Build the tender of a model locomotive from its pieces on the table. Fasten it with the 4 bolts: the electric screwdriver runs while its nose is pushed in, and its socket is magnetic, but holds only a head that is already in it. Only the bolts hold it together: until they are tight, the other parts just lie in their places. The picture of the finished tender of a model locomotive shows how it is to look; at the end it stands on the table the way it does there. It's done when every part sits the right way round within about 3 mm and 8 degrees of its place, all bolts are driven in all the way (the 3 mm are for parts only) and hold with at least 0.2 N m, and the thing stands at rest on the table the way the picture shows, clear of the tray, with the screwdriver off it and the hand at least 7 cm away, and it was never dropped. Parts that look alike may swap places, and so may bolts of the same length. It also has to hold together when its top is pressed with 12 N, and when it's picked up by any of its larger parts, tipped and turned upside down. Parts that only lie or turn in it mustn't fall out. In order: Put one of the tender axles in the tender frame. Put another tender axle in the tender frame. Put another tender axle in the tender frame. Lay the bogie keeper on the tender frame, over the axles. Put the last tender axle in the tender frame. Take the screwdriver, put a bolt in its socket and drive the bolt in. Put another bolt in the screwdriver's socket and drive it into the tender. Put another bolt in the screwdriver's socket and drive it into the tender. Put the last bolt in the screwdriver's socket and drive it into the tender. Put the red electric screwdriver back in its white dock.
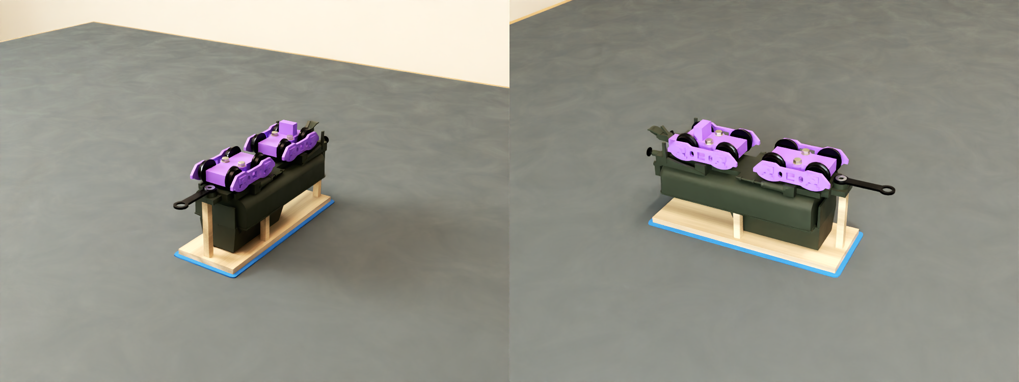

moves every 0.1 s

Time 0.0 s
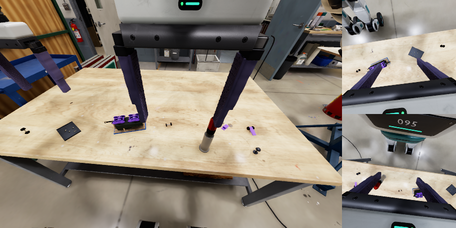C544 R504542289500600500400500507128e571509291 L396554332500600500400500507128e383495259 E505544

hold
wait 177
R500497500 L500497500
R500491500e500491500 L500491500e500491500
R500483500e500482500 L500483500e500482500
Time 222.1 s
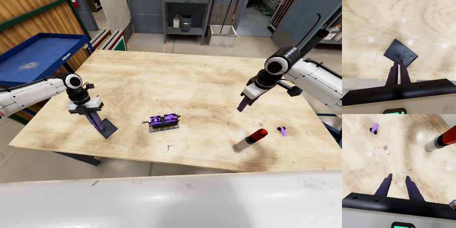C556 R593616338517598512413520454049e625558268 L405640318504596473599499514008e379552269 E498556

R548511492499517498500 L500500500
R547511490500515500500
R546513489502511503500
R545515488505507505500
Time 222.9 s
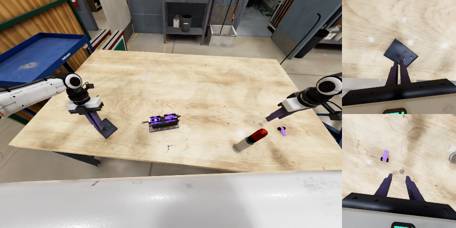C556 R634628329507598517402510482049e637545245 L405640318505596473599499514008e379552269 E498556

R545512486507503508500
R543511487507503508500
R534508491505502506500
R522506494503501503500
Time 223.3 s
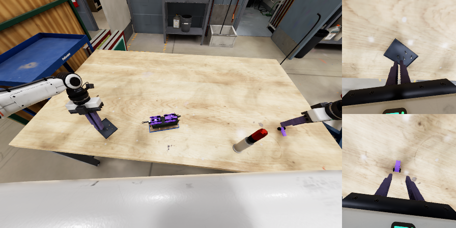C556 R652633324497597526401500486049e638538239 L405640318505596473599499514008e379552269 E498556

R510503497502501501500
hold
hold
R500501500
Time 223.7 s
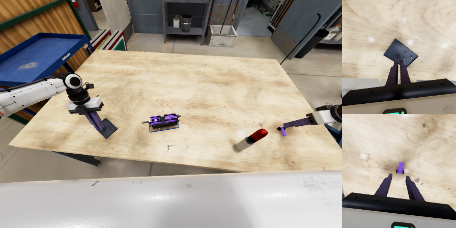C556 R654633323496596527401500487049e638537239 L405640318504596473599499514008e379552269 E498556

hold
hold
hold
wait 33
R499503500
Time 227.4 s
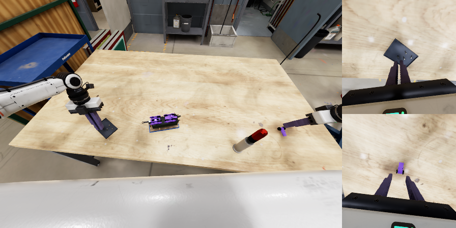C556 R654633323496596527401500487049e638538239 L405640318504596473599499514008e379552269 E498556

R499507500
R499513500
R498517501499500500500
R498518502
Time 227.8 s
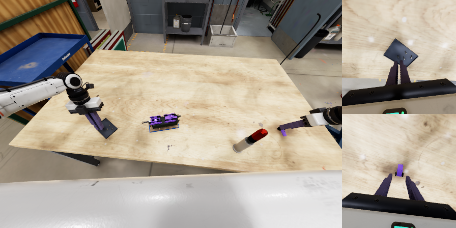C556 R653640323496596526401499487049e638541240 L405640318504596473599499514008e379552269 E498556

R499516502
R499512500
R500507500
R500503500
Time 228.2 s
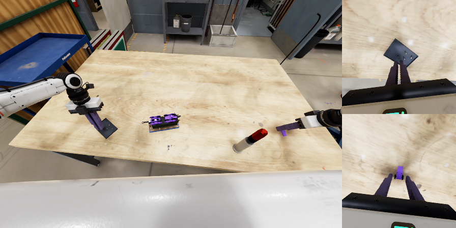C556 R653644323496596526401499487049e637544241 L405640318504596473599499514008e379552269 E498556

hold
R500500500500500500481
hold
hold
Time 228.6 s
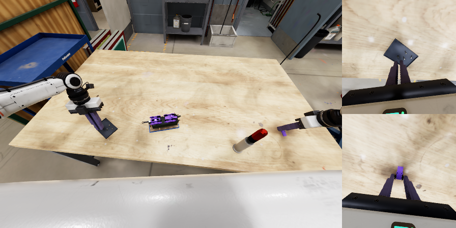C556 R653644323496596526401500487035e637544241 L405640318504596473599499514008e379552269 E498556

hold
hold
hold
R500500500500500500497
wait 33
R500497500
R500491501
R496483502499499500500
